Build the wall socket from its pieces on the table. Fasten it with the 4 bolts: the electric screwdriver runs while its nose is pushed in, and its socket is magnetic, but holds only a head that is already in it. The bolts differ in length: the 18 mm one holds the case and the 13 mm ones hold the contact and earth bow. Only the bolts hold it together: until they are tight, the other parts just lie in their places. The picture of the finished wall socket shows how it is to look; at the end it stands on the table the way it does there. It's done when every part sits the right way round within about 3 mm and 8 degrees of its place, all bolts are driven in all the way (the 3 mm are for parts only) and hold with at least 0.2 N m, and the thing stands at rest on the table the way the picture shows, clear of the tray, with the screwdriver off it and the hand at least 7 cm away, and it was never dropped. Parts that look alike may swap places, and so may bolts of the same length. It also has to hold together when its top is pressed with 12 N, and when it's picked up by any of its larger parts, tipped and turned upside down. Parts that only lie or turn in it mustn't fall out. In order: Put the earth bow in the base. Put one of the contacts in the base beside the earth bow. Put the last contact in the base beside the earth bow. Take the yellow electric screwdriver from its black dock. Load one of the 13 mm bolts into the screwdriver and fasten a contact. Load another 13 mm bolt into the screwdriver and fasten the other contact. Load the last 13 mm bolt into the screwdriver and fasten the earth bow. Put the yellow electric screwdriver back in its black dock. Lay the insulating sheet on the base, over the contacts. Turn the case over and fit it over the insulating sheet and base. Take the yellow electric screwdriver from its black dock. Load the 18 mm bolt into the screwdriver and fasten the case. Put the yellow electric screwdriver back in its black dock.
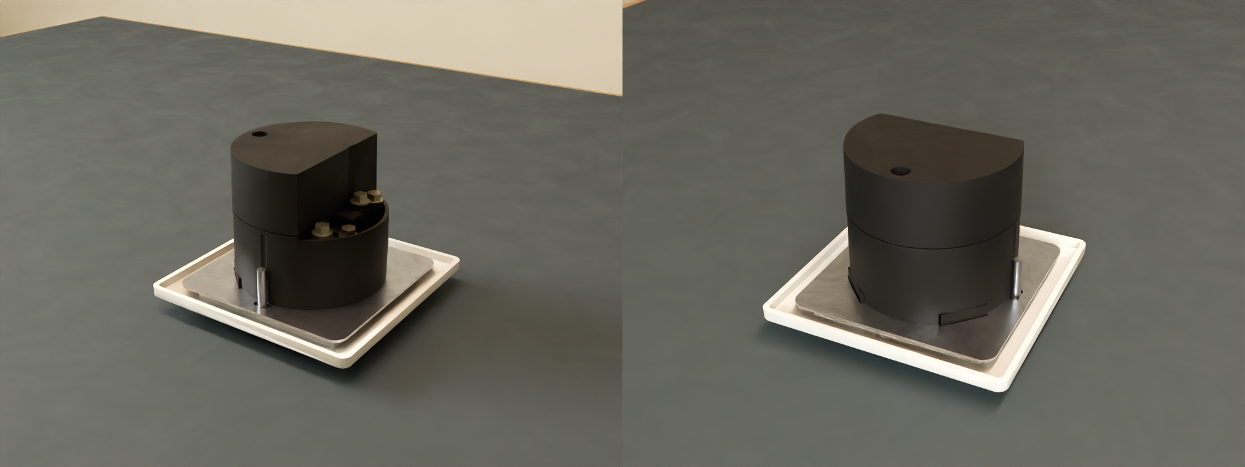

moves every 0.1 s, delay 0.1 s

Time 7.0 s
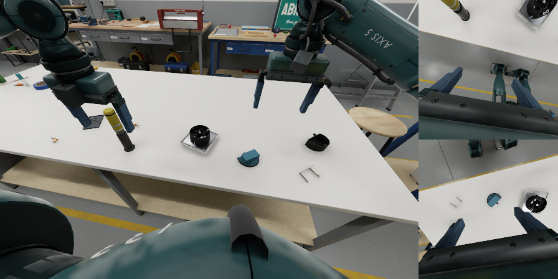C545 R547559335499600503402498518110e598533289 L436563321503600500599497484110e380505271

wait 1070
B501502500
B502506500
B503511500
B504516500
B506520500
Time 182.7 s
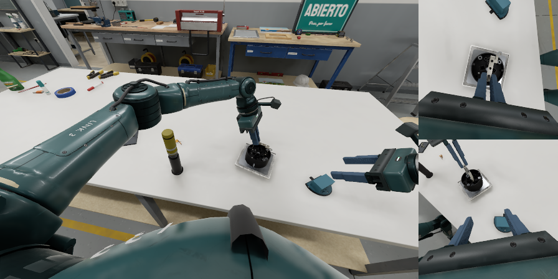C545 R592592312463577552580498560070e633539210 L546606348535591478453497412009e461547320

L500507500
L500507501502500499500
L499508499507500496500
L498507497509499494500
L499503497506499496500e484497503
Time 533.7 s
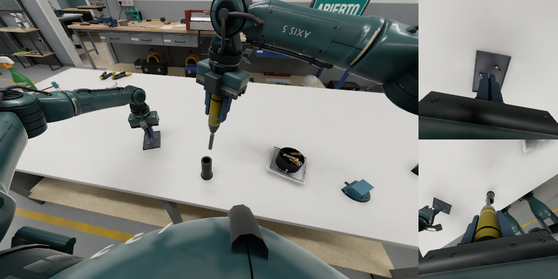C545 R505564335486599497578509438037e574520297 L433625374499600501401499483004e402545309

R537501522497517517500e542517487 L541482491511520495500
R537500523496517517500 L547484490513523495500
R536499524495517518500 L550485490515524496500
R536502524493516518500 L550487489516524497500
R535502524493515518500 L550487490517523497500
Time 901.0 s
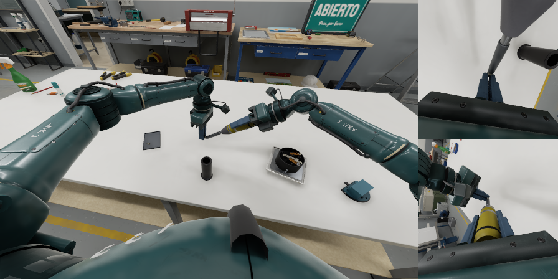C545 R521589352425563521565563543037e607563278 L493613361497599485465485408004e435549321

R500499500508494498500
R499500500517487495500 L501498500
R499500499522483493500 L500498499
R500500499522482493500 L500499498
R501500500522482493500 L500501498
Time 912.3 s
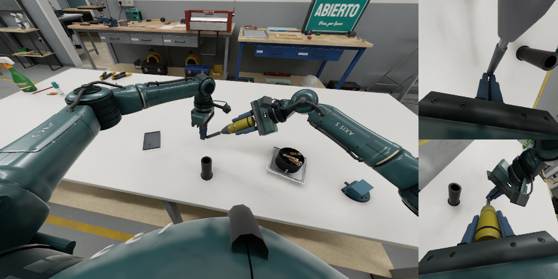C545 R522590351426562526479441578037e606568277 L494612361497599486465485408007e436549321

hold
hold
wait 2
L499499500
L499496500
L500489501
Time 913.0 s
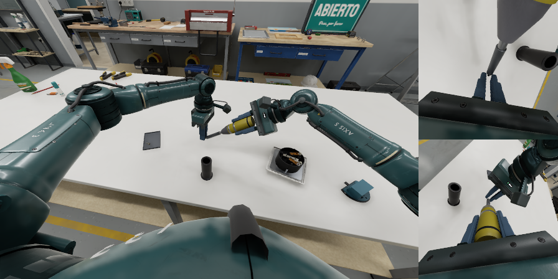C545 R521590351426562526479442578037e605568277 L494612361497599486465485408011e436549321

L500485502
R503497499500500499500 L500484502
R507495498500499497500 L500485502
R515490495499499494500 L500489501
R523486492498499490500 L501494500
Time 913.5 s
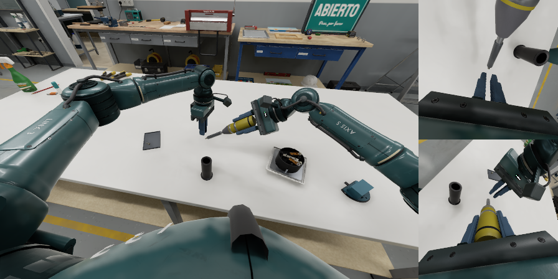C545 R523589350427564526477442578037e606567277 L494605362497599486465485408011e436546321

R533480489496499485500
R539476487496499482500
R541473486496499482500
R542474486495499482500
R542477485495499481500
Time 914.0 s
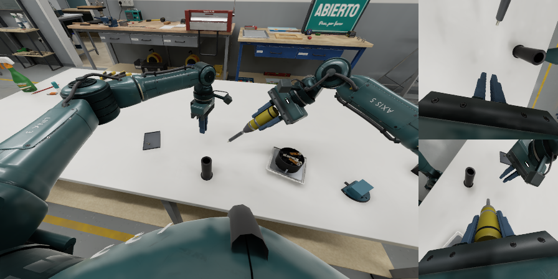C545 R540579345447583520461456581037e612553276 L494604362497599486465485408011e436545321

R543481484495499480500
R545488482494499481500
R548493481494498482500
R548497482494498482500
R544499484495499483500e508486489
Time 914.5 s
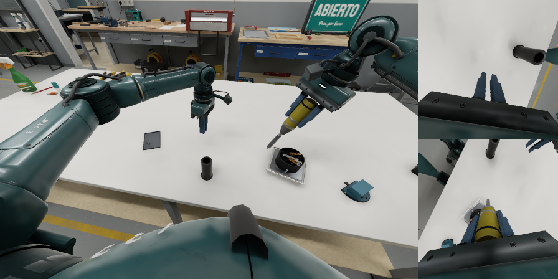C545 R564571335479597510448480583037e617541273 L494604362497599486465485408011e436545321

R535505487496499486500e508487489 Le500499500
R525510490497499490500e507491490
R514513494498499494500
R506513497
R502508500
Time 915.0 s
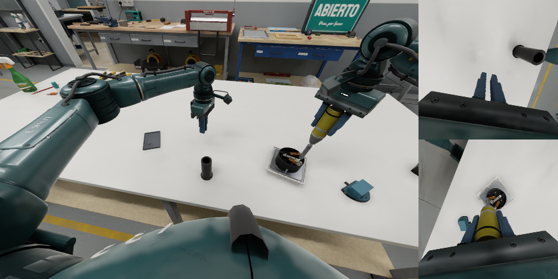C545 R581574329501600503444498583037e620536268 L494603362497599486465485408011e436545322

R501504500
R500501500
hold
hold
R500498500500500499500
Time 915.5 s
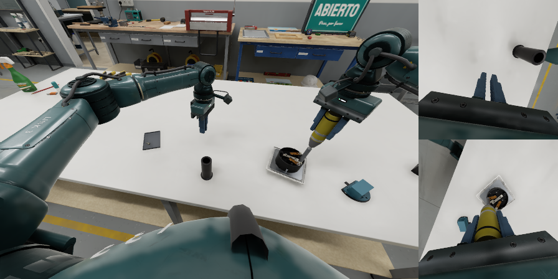C545 R582577329501600503443498582037e621537268 L494603362497599486465485408011e436545321

hold
hold
hold
hold
hold
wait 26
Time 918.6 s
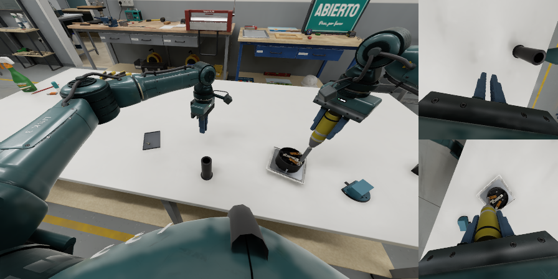C545 R582577329502600503443499582037e621537268 L494603362497599486465485408011e436545321

hold
hold
hold
hold
hold
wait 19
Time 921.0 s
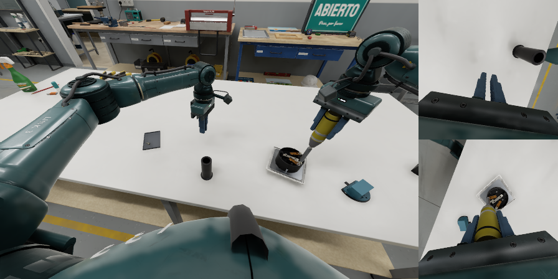C545 R582577329502600503443499582037e621537268 L494603362497599486465485408011e436545321

hold
hold
hold
hold
hold
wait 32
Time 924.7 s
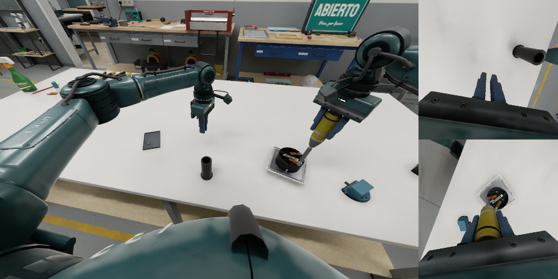C545 R582577329502600503443499582037e621537268 L494603362497599486465485408011e436545321

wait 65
R499500500
R499502500
R500503500
R501503500
R501502499
R500502499
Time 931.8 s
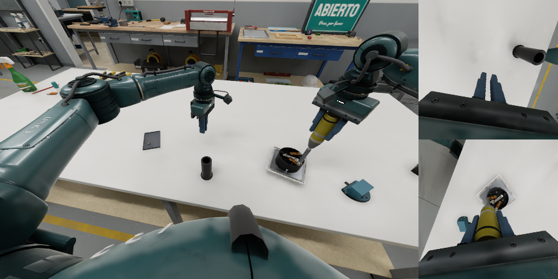C545 R582579329502600503443499582037e621538268 L494603362497599486465485408011e436545321

R500501500
hold
hold
hold
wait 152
R500501500
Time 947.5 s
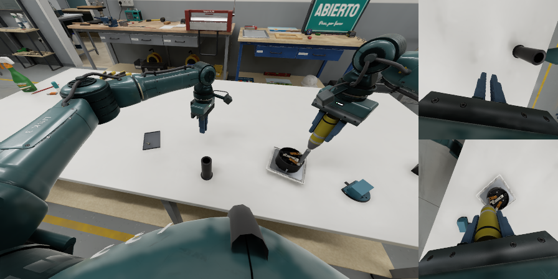C545 R582579329502600503443499582037e621538268 L494603362497599486465485408011e436545321

R499503501
R499503501
R499502501
R499501500
R500501499
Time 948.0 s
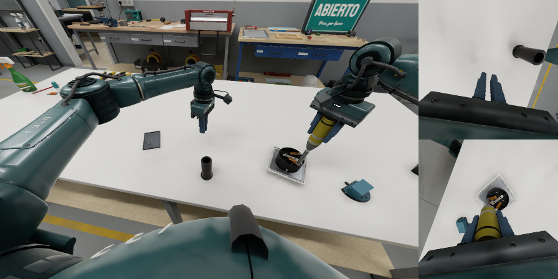C545 R582581330502600503443499582037e621539268 L494603362497599486465485408011e436545322

hold
hold
hold
hold
hold
R500501500
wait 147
R500499500
R500498500
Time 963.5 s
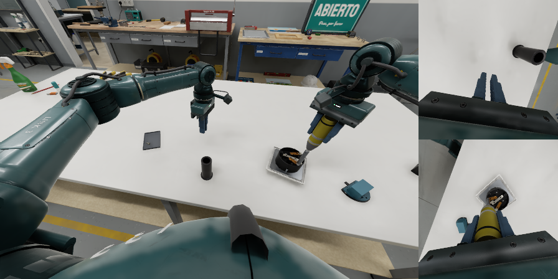C545 R582581330502600503443499582037e621539268 L494603362497599486465485408011e436545322

R500498499
R500498499
R500498498
R501499498
hold
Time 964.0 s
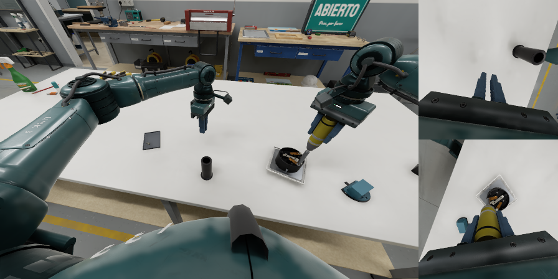C545 R582581329502600503443499582037e621539267 L494603362497599486465485408011e436545321

R500499499
R500499500
R499500501
hold
hold
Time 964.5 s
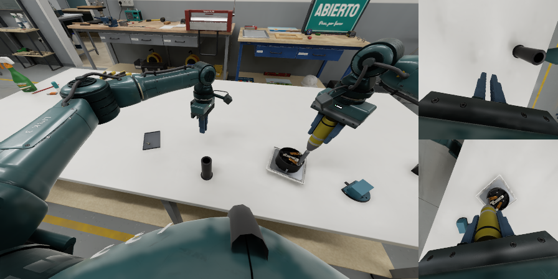C545 R582581329502600503443498582037e621539267 L494603362497599486465485408011e436545322

R500499500
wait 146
R500500499
R500501499
R500503499
R500504499
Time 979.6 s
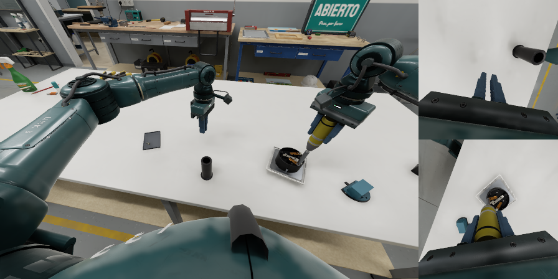C545 R582581329502600504443498582037e621539267 L494603362497599486465485408011e436545322

hold
R500504500
hold
hold
hold
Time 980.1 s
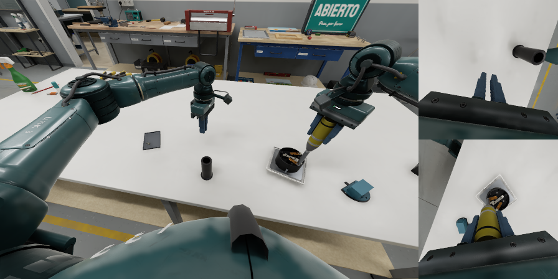C545 R582582329502600504443498582037e621539267 L494603362497599486465485408011e436545322

R501504499
hold
hold
hold
R500504500
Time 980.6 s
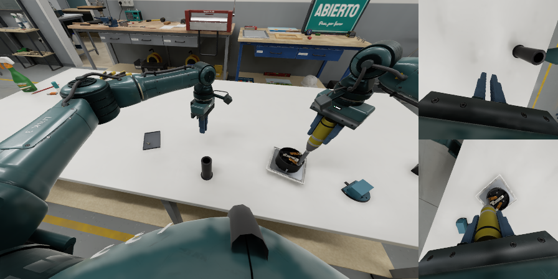C545 R582582329502600504443498582037e621539267 L494603362497599486465485408011e436545322

hold
hold
hold
R500504500
R500505500
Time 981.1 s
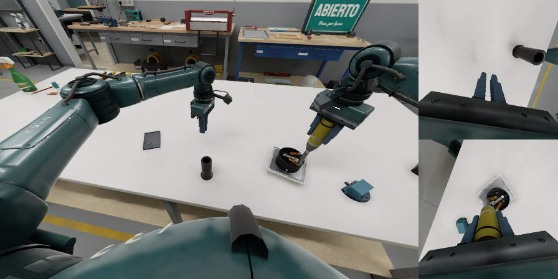C545 R582582329502600504443498582037e621540267 L494603362497599486465485408011e436545322

hold
hold
hold
R500504500
hold
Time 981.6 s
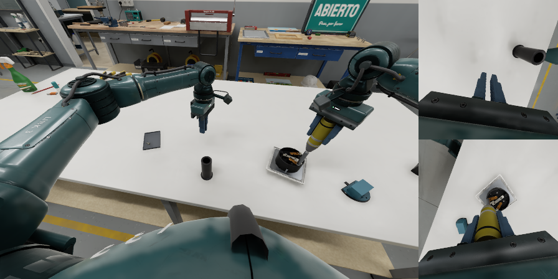C545 R582582329502600503443499582037e621540268 L494603362497599486465485408011e436545322

R499505499
hold
hold
R500505500
hold
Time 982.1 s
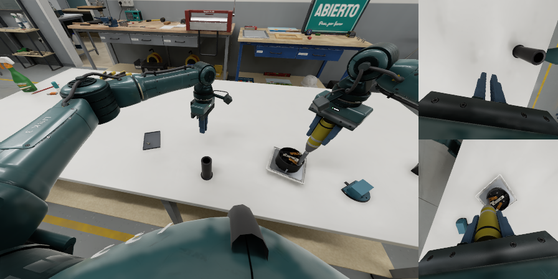C545 R582583329503600504443499582037e621540267 L494603362497599486465485408011e436545322

hold
hold
hold
hold
hold
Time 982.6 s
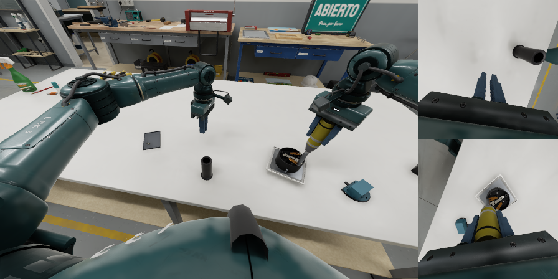C545 R582583329503600504443499582037e621540267 L494603362497599486465485408011e436545322

hold
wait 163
R500502500 L498500501
R500499500 L494501502
R500493500 L487501503
R500486500 L481501504
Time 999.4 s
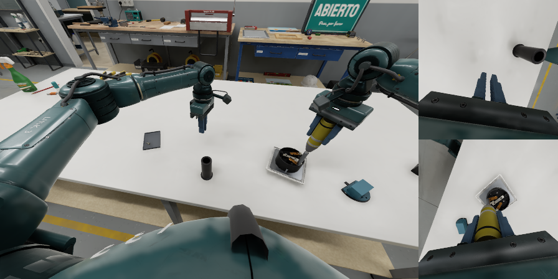C545 R582582329502600503444499583037e621540268 L493603362497599486465485408011e435545322

R497477500 L478499504
R491474501 L478499504
R479479500500499500500 L484500503
R467484498500498500500e489485513 L492501502
R458489498500497500500e485481516 L497500501
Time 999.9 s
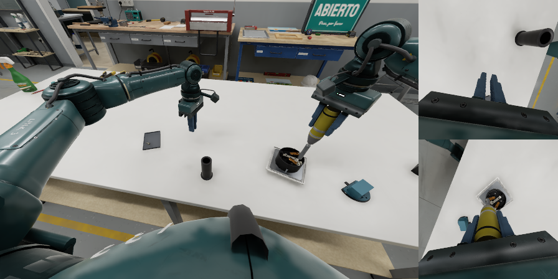C545 R577573329502600503443499582037e619536270 L483603364497599486465485408011e428545320

R454491500500497500500
R451495501500497500500
R450497500500497501500
R450497499500497501500 L500500500
R450496499500497500500
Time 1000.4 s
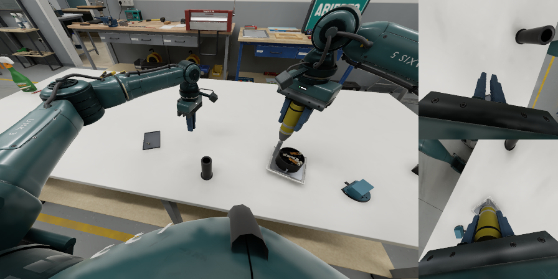C545 R553569329502600503439499579037e608530282 L482603364497599486465485408011e427545320

R449495499500497500500
R449495498500497500500
R450495499501497500500
R450496499501497500500
R450497499500497501500
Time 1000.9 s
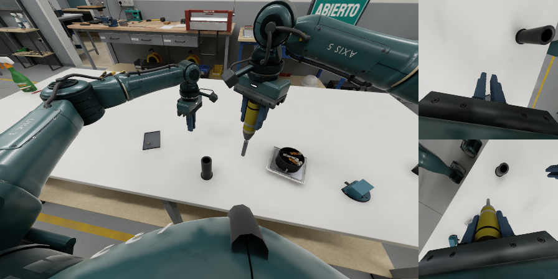C545 R525567328502600503434499575037e589527293 L482603364497599486465485408011e427545320

R450498499500497501500e459493512
R455499499
R463502499500498500500
R475506500
R486507500
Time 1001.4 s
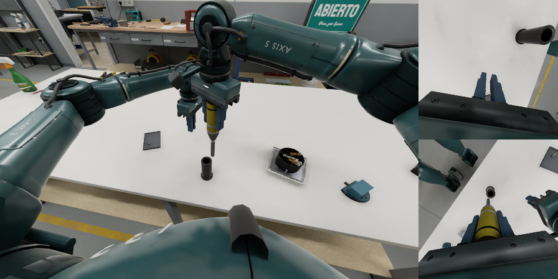C545 R501568328502600503431499572037e568525299 L482604364497599486465485408011e428545320

R494505499
R499503499
hold
hold
hold
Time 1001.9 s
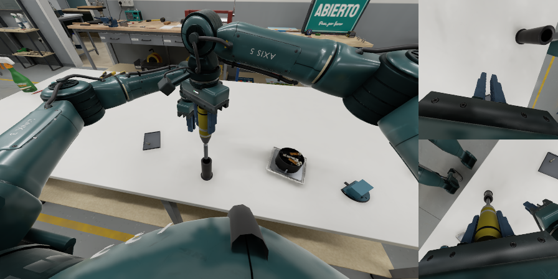C545 R497571328502600503431499572037e565527300 L482604364497599486465485408011e427545320

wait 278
R500500500
R499501500
R500506500
R500513501
R501521501
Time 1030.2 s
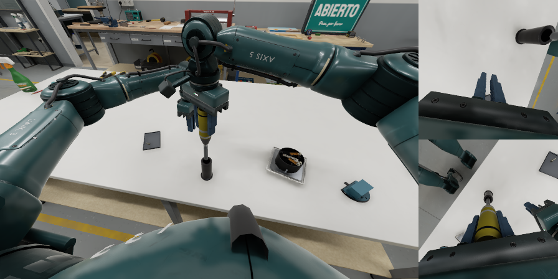C545 R497573328502600503431499572037e565527300 L482604364497599486465485408011e428545320

R500527500
R499531499
R498531499
R499528500
R501522500
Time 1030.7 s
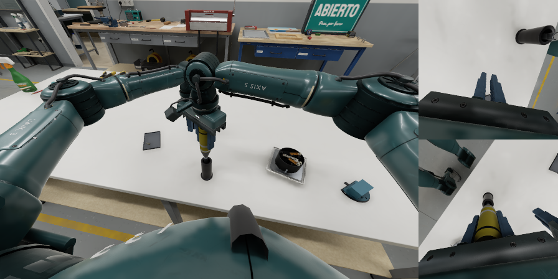C545 R497589328502600503431499572037e566535301 L482604364497599486465485408011e427545320

R502516500
R501511500
R500508500
R500506500
R501503500
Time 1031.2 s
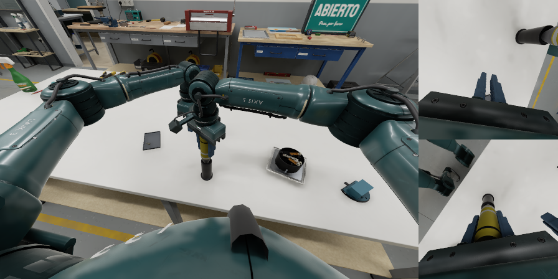C545 R497597328502600503431499572037e567540301 L482604364497599486465485408011e427545320

hold
R500499500
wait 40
R500500500501500500515
hold
hold
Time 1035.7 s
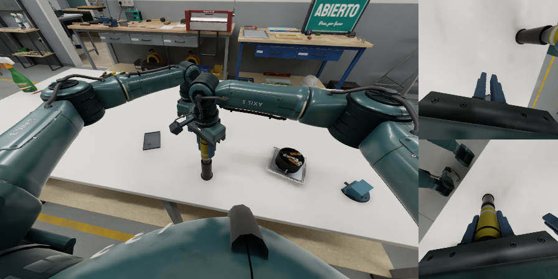C545 R497598328502600503431499572038e567540301 L482604364497599486465485408011e427545320

hold
hold
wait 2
R500497500
R500491500
R501481500
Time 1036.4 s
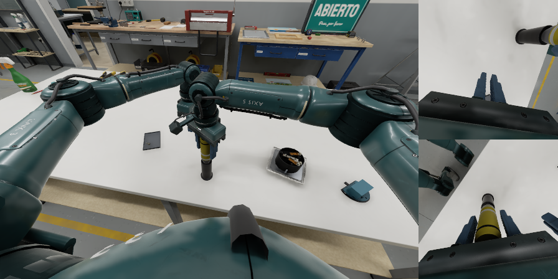C545 R497597328502600504431498572052e567540301 L482604364497599486465485408011e427545320

R502472500
R500464500
R499460500
R499464500
R500472500
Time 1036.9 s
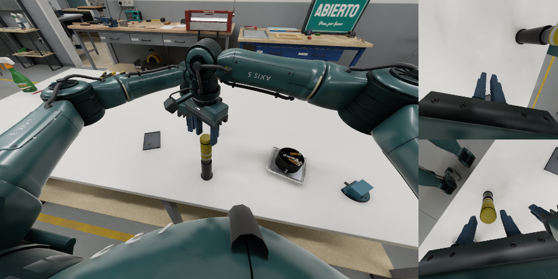C545 R497579328501600504431498572052e567532300 L482604364497599486465485408011e427545320

R500482500
R499491501
R499497501
hold
hold
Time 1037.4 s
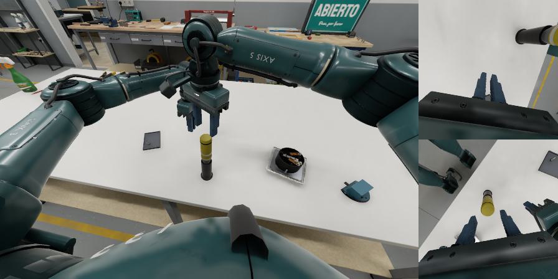C545 R497573328502600504431498572052e566527300 L482604364497599486465485408011e427545320

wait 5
B500499500
B500495500
B500488500
B499480500
B499474500
B499470501
